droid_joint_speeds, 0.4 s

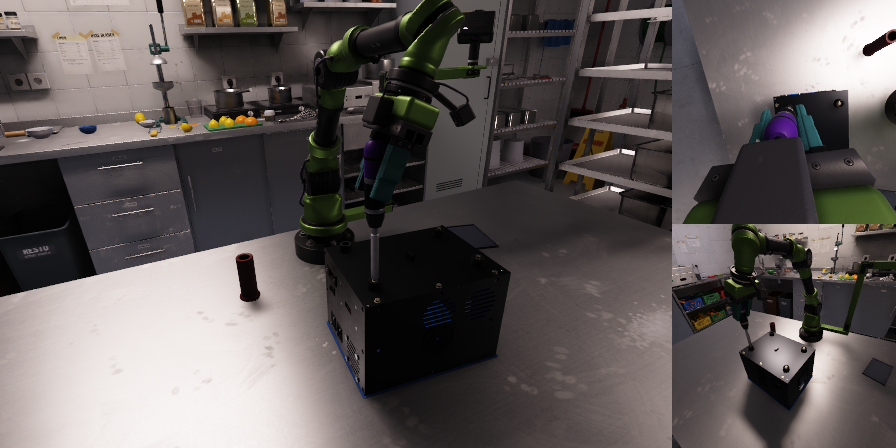R joints 9 24 9 61 -66 116 50, 454 -111 347, 1 -39 -92, -100 4 -2, 34. Camera 886 -369 524, -83 38 -42, 43 90 -3

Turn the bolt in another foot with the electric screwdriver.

[-0.01, 0.01, -0.01, -0.04, -0.02, 0.05, -0.04, 1.00]
